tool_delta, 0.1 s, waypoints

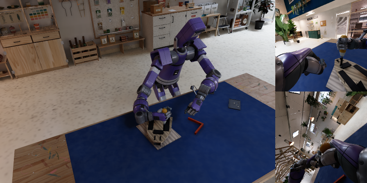R 188 852 1072, 82 -11 57, 56 -8 -82, 0, tips 36 63 103, 20 35 71, 5 34 70, -9 31 65. L 304 915 1082, -53 84 -4, 21 18 96, 0, tips 35 -65 102, 21 -42 64, 5 -40 64, -10 -38 58. Base. Camera 1104, -3 54 84, 100 5 0

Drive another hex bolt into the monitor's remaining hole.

R495500499502499499500t499503499i502509486m500508487r500511490 L500500500t500499500i500500501m500500500r500500501 B500500500
